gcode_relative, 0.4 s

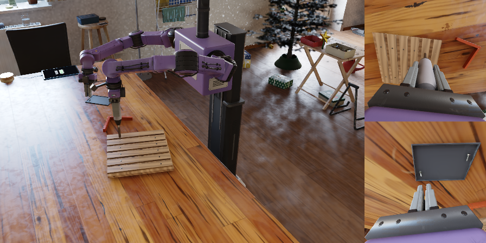R 585 -376 57, 14 17 -97, -85 53 -3, 9. L 551 124 191, 1 -1 -100, -33 -95 0, 37. Base. Camera 883 1519 987, -37 -77 -52, -90 43 0

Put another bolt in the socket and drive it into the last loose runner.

T1 G91 G1 X1.1 Y-3.3 Z-16.6 A0.3 B0.7 C-1.3 S9.3
T2 G91 G1 X0.0 Y0.0 Z0.0 A0.0 B0.0 C0.0 S27.2
